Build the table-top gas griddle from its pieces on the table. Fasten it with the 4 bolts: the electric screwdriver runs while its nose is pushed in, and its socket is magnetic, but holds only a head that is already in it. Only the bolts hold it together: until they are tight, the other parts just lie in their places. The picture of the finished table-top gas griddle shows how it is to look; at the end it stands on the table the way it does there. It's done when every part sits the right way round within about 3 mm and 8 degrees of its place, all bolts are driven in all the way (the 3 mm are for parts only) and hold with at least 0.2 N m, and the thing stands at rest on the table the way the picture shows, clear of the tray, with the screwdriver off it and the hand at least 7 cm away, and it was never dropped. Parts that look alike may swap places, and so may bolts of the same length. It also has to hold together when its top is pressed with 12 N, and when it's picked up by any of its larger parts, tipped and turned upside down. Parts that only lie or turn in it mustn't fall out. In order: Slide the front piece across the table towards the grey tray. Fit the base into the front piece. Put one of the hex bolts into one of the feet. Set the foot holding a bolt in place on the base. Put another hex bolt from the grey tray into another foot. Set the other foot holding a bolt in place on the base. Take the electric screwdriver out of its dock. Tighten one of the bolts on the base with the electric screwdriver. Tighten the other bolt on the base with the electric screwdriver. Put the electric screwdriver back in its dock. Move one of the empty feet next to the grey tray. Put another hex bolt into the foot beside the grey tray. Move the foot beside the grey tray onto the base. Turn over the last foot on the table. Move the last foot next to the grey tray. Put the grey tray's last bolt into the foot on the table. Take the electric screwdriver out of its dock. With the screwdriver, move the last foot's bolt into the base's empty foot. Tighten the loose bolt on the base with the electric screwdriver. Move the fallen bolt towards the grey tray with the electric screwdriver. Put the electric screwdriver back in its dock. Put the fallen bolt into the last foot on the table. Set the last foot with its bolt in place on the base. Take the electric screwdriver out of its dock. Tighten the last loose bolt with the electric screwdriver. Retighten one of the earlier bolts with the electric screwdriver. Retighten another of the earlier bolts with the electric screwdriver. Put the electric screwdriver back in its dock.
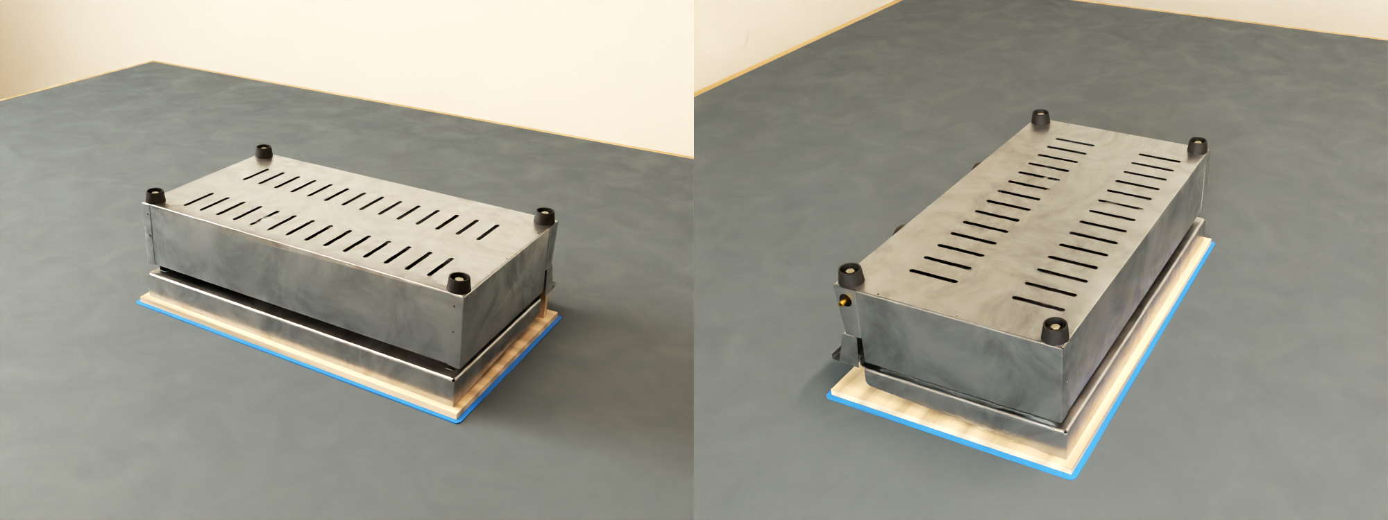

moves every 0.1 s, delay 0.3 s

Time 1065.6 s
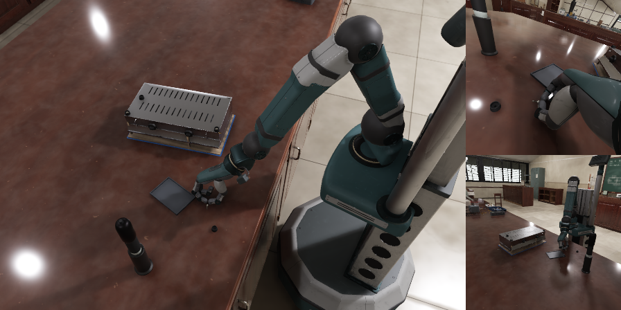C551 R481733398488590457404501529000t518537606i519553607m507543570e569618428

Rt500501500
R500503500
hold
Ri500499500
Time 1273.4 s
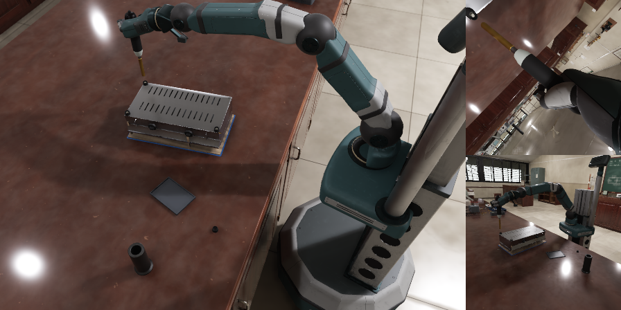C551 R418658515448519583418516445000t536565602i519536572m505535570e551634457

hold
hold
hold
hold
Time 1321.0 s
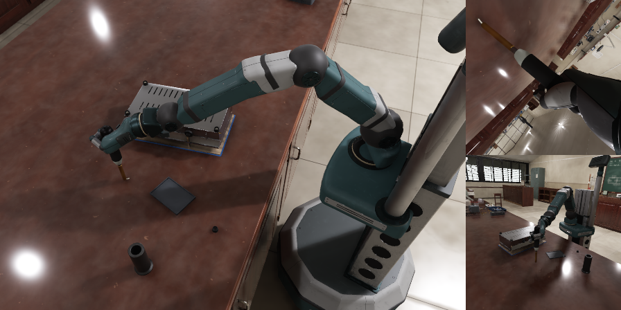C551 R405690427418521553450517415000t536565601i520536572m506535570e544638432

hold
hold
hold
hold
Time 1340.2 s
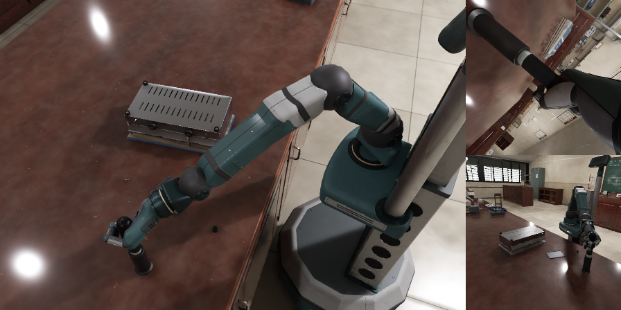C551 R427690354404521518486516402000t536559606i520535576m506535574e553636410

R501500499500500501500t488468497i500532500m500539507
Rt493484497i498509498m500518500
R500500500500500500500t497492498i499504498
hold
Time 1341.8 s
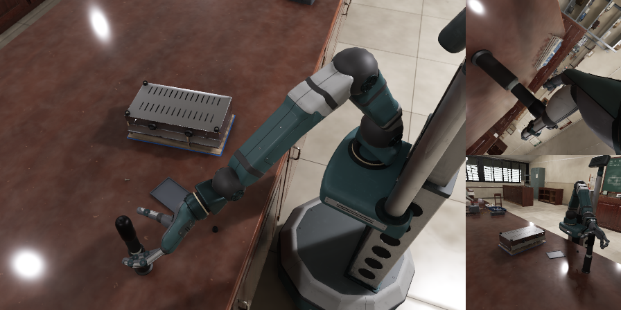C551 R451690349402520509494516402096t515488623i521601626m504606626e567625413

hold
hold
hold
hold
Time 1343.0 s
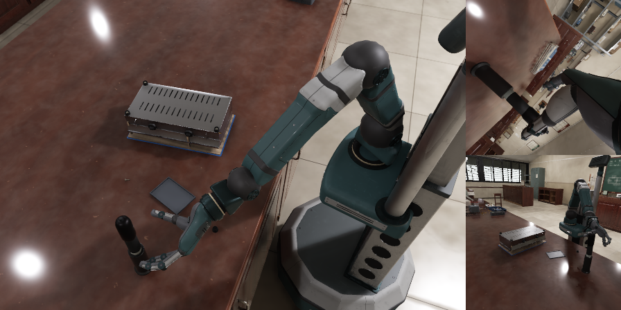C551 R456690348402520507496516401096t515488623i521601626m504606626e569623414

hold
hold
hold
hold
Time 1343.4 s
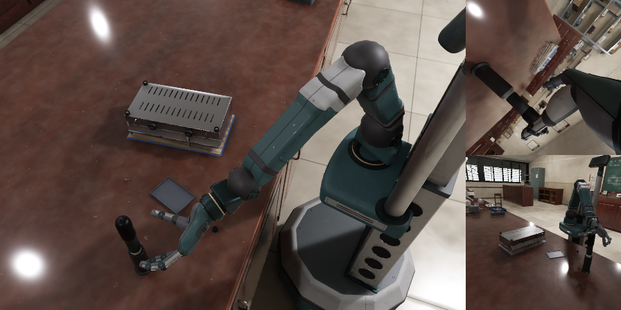C551 R456690348402520507496516401096t515488623i521601626m504606626e569623414

hold
hold
hold
hold
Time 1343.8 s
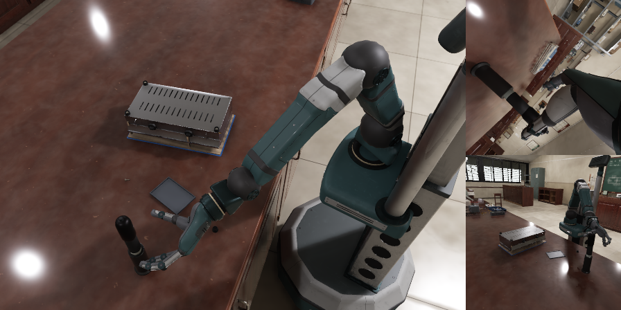C551 R456690348402520507496516401096t515488623i521601626m504606626e569623414

hold
hold
hold
hold
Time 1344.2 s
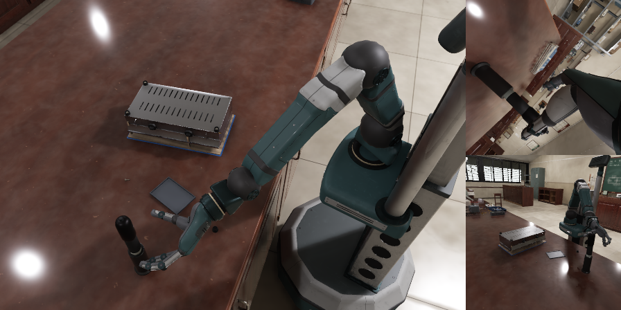C551 R456690348402520507496516401096t515488623i521601626m504606626e569623414

hold
hold
hold
hold
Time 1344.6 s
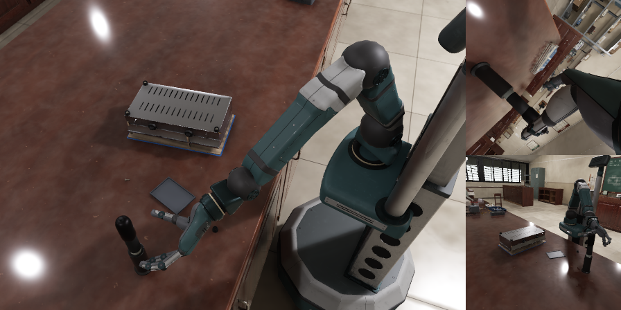C551 R456690348402520507496516401096t515488623i521601626m504606626e569623414

hold
hold
hold
hold
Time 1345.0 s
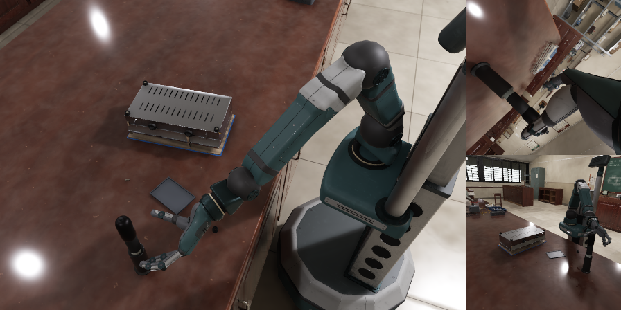C551 R456690348402520507496516401096t515488623i521601626m504606626e569623414

hold
hold
hold
hold
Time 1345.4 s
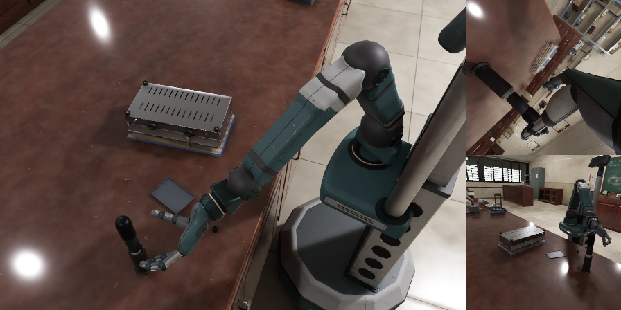C551 R456690348402520507496516401096t515488623i521601626m504606626e569623414

hold
hold
hold
hold
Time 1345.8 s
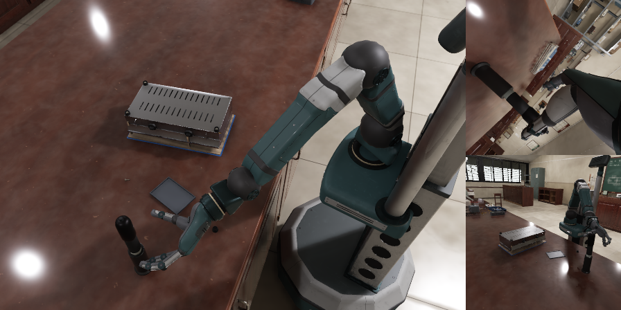C551 R456690348402520507496516401096t515488623i521601626m504606626e569623414

hold
hold
hold
hold
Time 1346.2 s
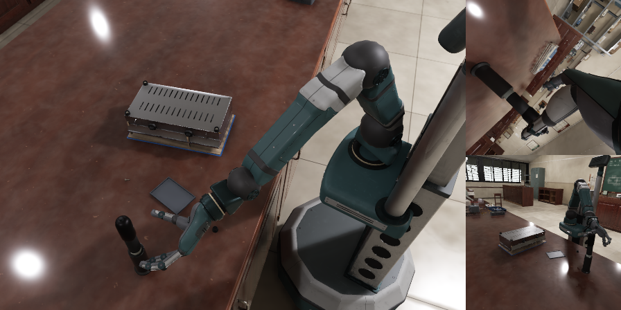C551 R456690348402520507496516401096t515488623i521601626m504606626e569623414

hold
hold
hold
hold
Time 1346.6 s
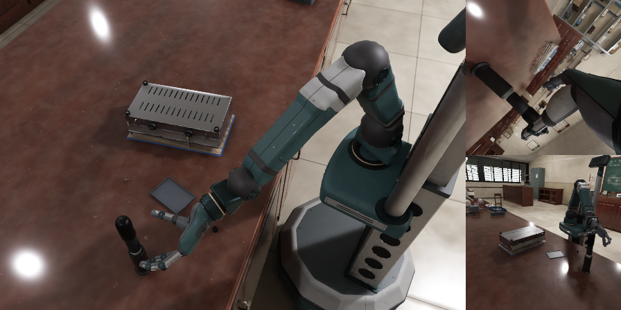C551 R456690348402520507496516401096t515488623i521601626m504606626e569623414

hold
hold
hold
hold
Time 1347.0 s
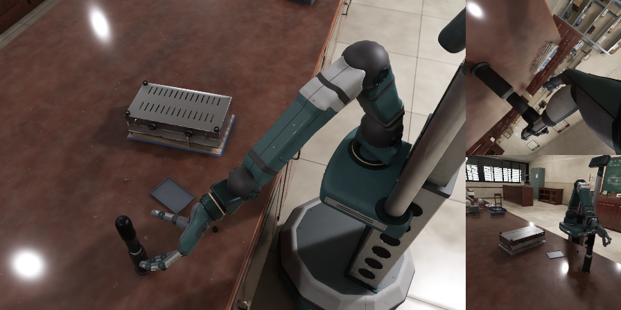C551 R456690348402520507496516401096t515488623i521601626m504606626e569623414

hold
hold
hold
hold
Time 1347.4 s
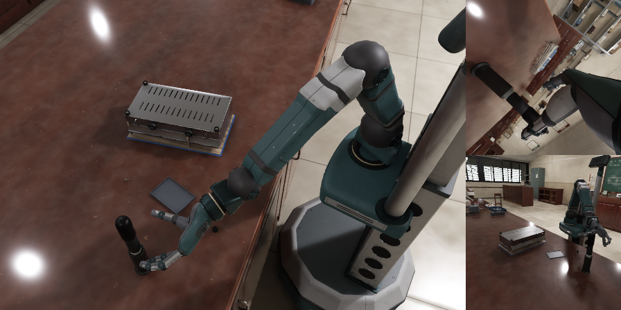C551 R456690348402520507496516401096t515488623i521601626m504606626e569623414

hold
hold
hold
hold
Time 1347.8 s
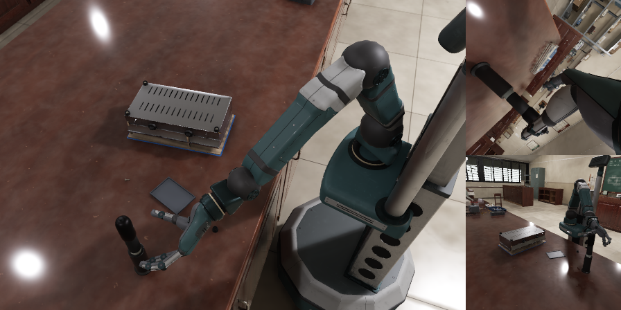C551 R456690348402520507496516401096t515488623i521601626m504606626e569623414

hold
hold
hold
hold
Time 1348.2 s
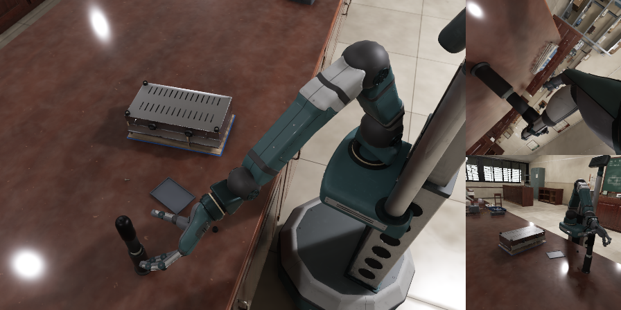C551 R456690348402520507496516401096t515488623i521601626m504606626e569623414

hold
hold
hold
hold
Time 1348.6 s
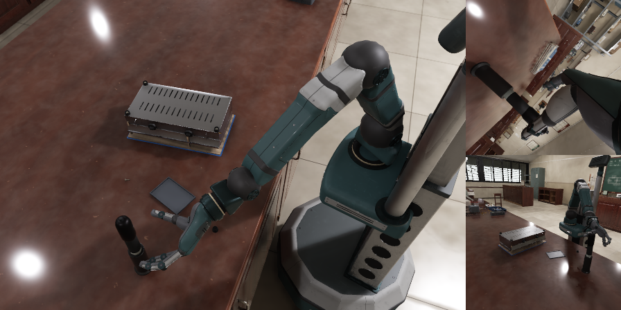C551 R456690348402520507496516401096t515488623i521601626m504606626e569623414

hold
hold
hold
Rm500495500
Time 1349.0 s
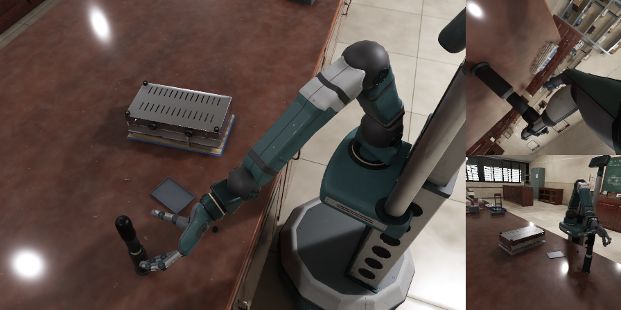C551 R456690348402520507496516401096t515488623i521601626m504606626e569623414

Ri498504498m500475496
Ri496504498m500449478
Ri495504498m502447455
Rm502468460
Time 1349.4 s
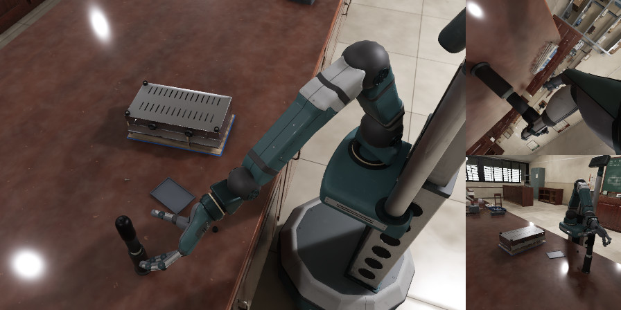C551 R456690348402520507496516401096t515488623i520601626m504596625e569623414

hold
Rm500498493
Rm500499494
hold
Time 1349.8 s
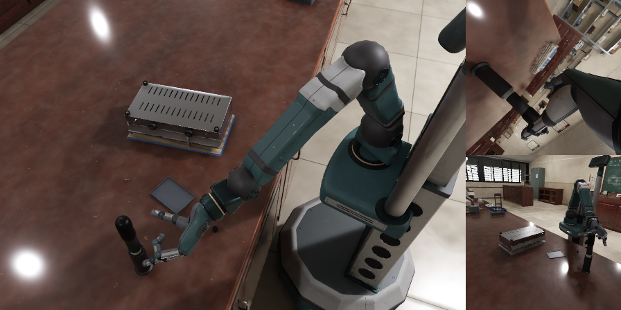C551 R456690348402520507496516401070t515488623i516601625m506544582e569623414

Rm500500497
hold
hold
hold
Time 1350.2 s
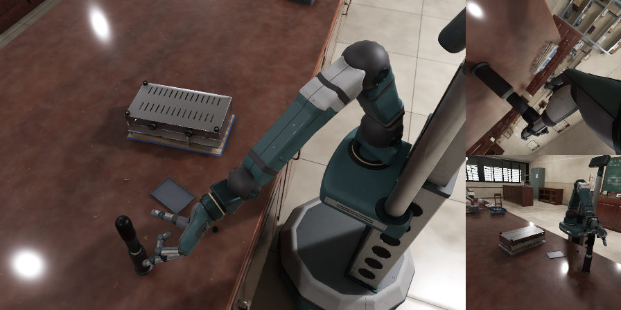C551 R456690348402520507496516401070t515488623i515602625m506543575e569623414

hold
hold
hold
hold
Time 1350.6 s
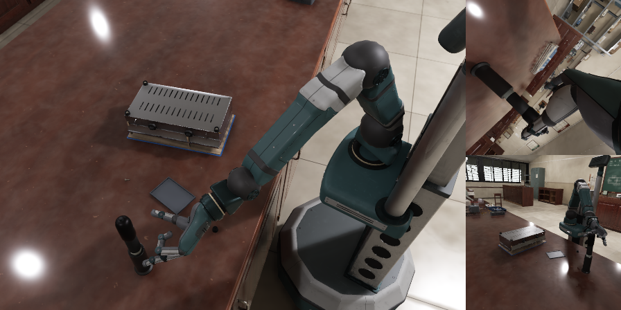C551 R456690348402520507496516401070t515488623i515602625m506543574e569623414

Rt500502501i500499500
R501502506498502497500t500515501i500489500
R501505514496504494500t500516501
R501507521493506491500i500493498
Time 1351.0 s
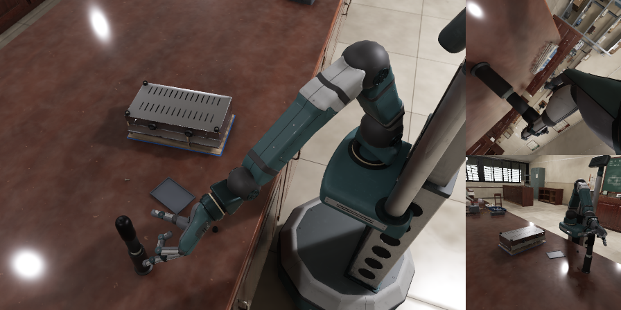C551 R456690348402520507496516401069t515488623i515600625m506543574e569623414

R501508526491508489500t500504500i500498500
R502509528490510487500t500517500i500483500m500500497
R501509529490510487500t499500499i500500499m501500500
R499509528490511488500m500500501
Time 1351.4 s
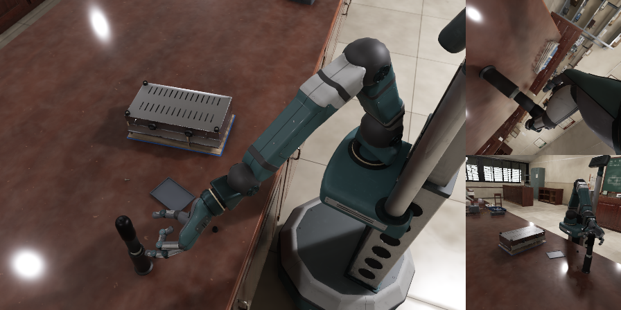C551 R457694356406533513489508401048t515504624i515590625m506543574e571622416

R498509527490511488500t500492499
R497509526490511488500t500497499
R495509526490512489500
R493509525490512489500
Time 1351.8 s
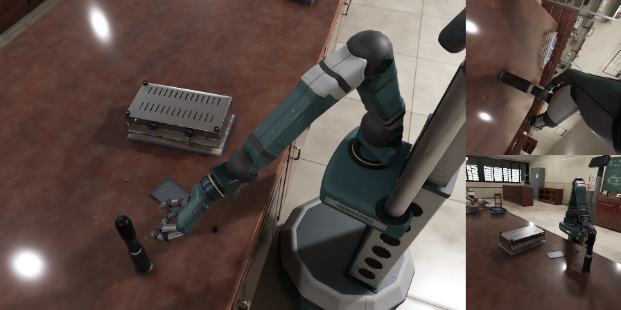C551 R457698368416551520475497403046t515505624i515589624m506543574e572621420

R491510523490512489500
R489510522490512490500
R488511522490512490500
R488510522490513490500
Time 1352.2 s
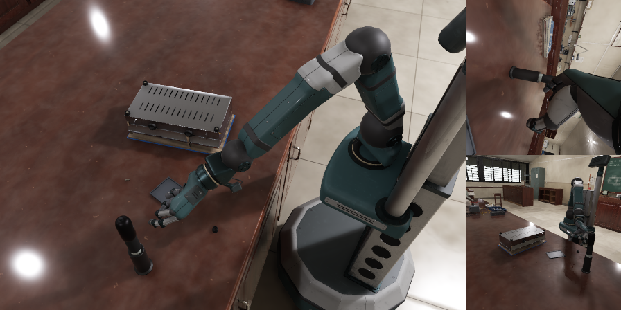C551 R455703378429567524459488410047t515505623i515590624m506543575e570621422

R489509521490513490500
R488509522490513491500
R488510522490513491500
R488510522490513492500
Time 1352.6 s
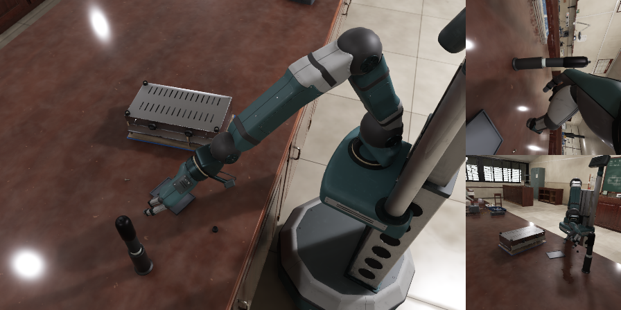C551 R452707385443578524443483419047t515505623i515590624m506543575e566623424

R488510521490513492500
R487509521490514492500
R486509521490514492500
R486510521490514492500
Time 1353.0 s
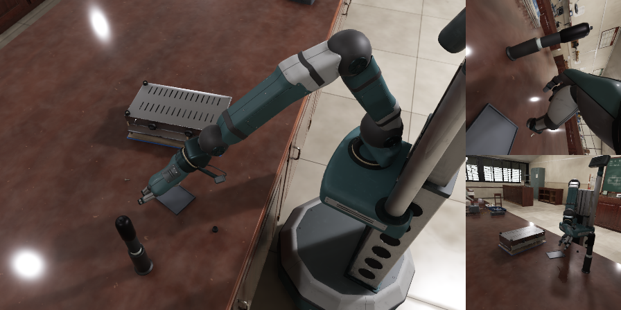C551 R447712394457588522427481434047t515505623i515590624m506543575e561625425

R486510521490514493500
R484510521490514493500
R482511522490515493500
R481511521490515493500
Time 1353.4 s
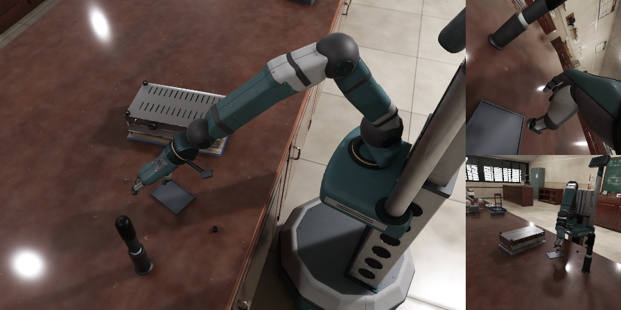C551 R442717403474595514412482456047t515505623i515590624m506543575e555629427

R480510521491515494500
R478510521491514494500
R476511522491515494500
R475511521491515494500
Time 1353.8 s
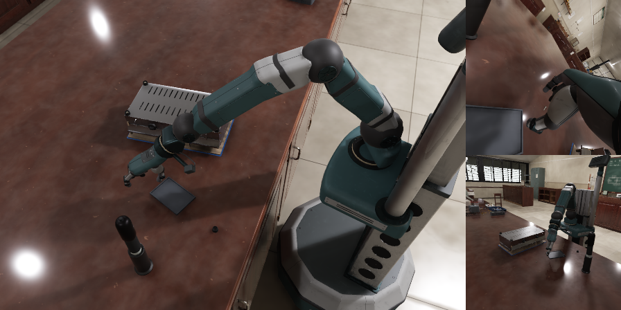C551 R434721410486599504403487478047t515505623i515590624m506543575e548635429

R475510521491515494500
R478509519492513495500
R482508516494511497500
R488505511496507498500
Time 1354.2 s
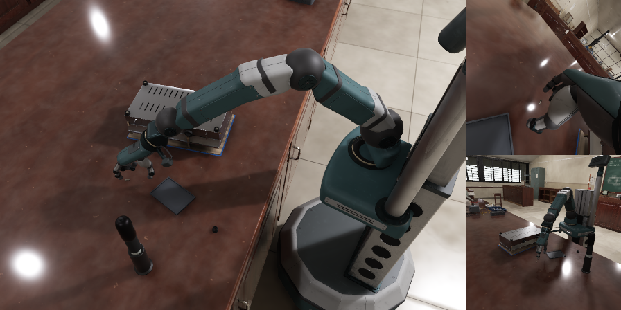C551 R425726418495600493400495500047t515505623i515590624m506543575e539644432

hold
R499500502
R500499501500500501500
hold
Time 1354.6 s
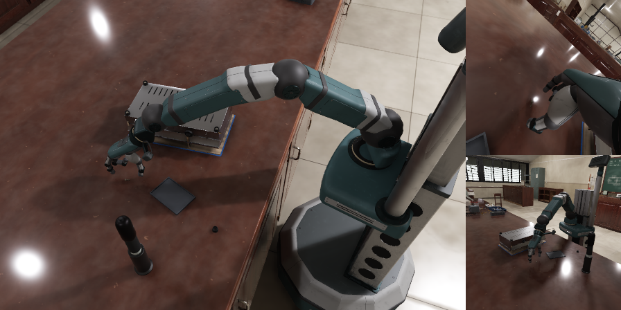C551 R419728423498599488401500511047t515505623i515590624m506543575e534651434

hold
hold
hold
hold
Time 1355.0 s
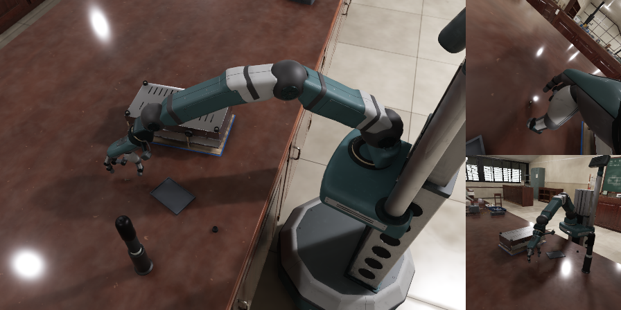C551 R419728423498599487401499512047t515505623i515590624m506543575e534650434

hold
hold
hold
hold
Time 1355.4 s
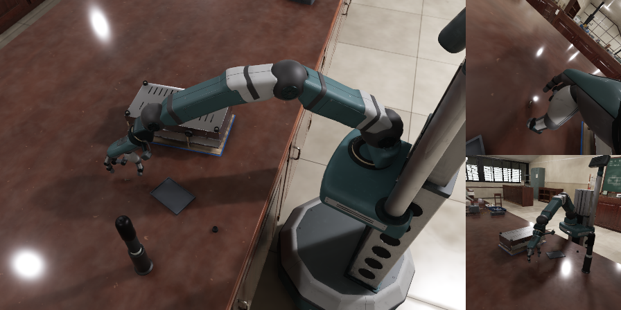C551 R419728423498599488401499512047t515505623i515590624m506543575e534650434

hold
hold
hold
hold
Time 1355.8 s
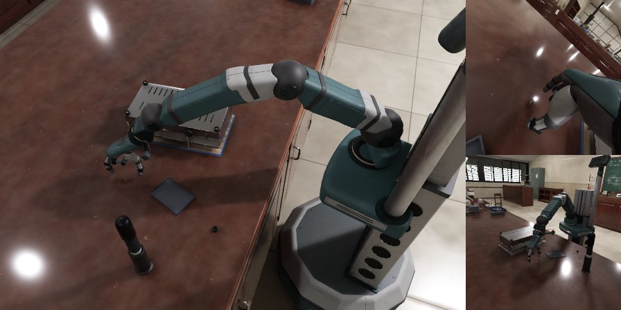C551 R419728423498599488401499511047t515505623i515590624m506543575e534650434

hold
hold
hold
hold
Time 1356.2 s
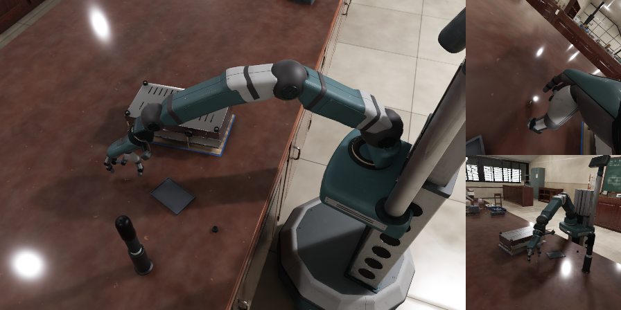C551 R419728423498599488401499511047t515505623i515590624m506543575e534650434

hold
hold
hold
hold
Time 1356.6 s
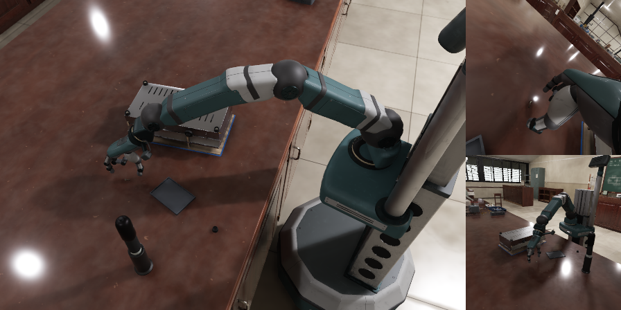C551 R419728423498599488401499511047t515505623i515590624m506543575e534650434

hold
hold
hold
hold
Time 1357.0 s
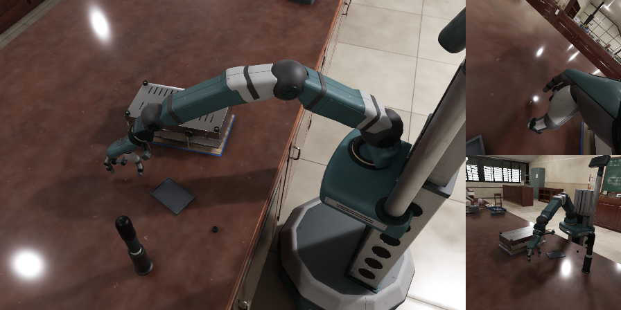C551 R419728423498599488401499511047t515505623i515590624m506543575e534650434

R495499495502497501500
R488499489504493503500
R481499484506489505500
R478498482508487506500
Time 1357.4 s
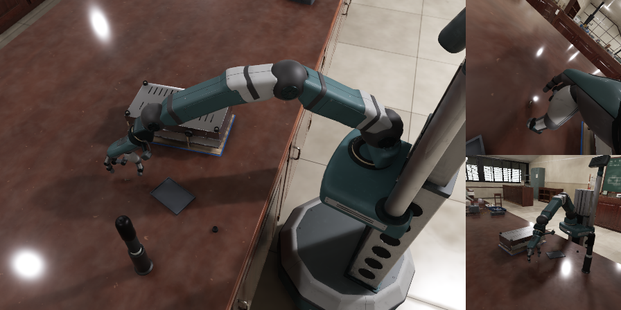C551 R419728423497599488401499511047t515505623i515590624m506543575e534651434

R481501484507489506500
R487507489504493504500
R493508496502497502500
R496505502
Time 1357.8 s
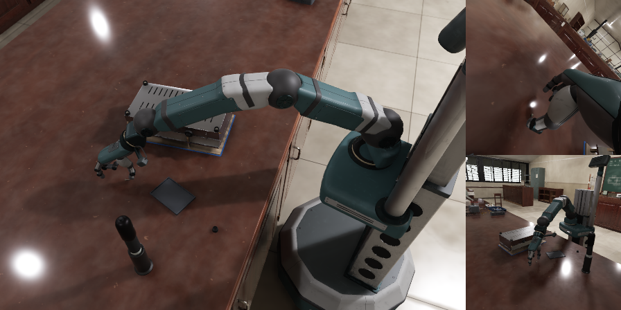C551 R410728416491600497401491494047t515505623i515590624m506543575e529659431

R498502506500501501500
R498501508
R499500508500501500500
R499500509500501500500t499499500
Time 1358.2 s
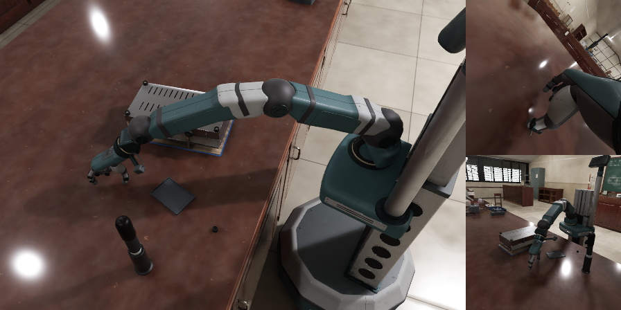C551 R408730416490599499401490491047t515505623i515590624m506543575e528662431

R500500508500501500500t498499500
R502500508500501500500
R503500507500501500500t500500501
R503500506
